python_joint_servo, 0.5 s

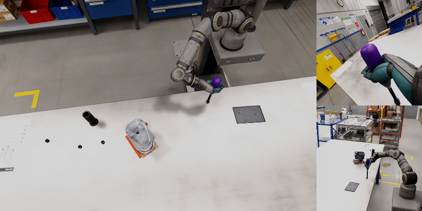R joints 68 60 32 60 39 99 -35, 435 -210 150, -28 91 -30, 96 28 -6, 0, tips 14 38 103, 18 53 104, 4 42 104. Torso joints 431. Base. Camera 883 -536 870, -46 1 -89, 11 99 -4
arm.servo_j([1.190, 1.052, 0.550, 1.054, 0.680, 1.724, -0.617])
arm.gripper.move(0.000)
arm.move_thumb(0.014, 0.038, 0.103)
arm.move_index(0.018, 0.053, 0.104)
arm.move_middle(0.004, 0.042, 0.104)
torso.move(0.431)
base.move(0.000, 0.000, 0.000)

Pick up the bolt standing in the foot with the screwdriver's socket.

arm.servo_j([1.183, 1.024, 0.561, 1.050, 0.694, 1.729, -0.584])
arm.move_thumb(0.012, 0.043, 0.101)
arm.move_index(0.018, 0.052, 0.104)
arm.move_middle(0.004, 0.040, 0.102)
